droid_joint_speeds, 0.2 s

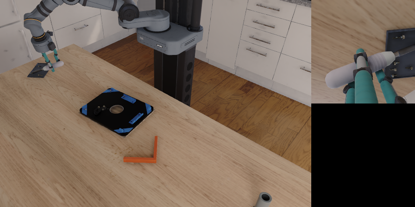R joints 33 1 60 69 -31 67 -120, 525 -378 813, -19 -10 -98, 95 -27 -15, 45. Torso joints 731. Base. Camera 1132 963 1651, -57 -52 -64, -67 74 0

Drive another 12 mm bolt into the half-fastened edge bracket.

[0.00, 0.00, 0.04, -0.04, 0.00, 0.00, 0.00, 0.76, 0.000, 0.000, 0.000, 0.00]
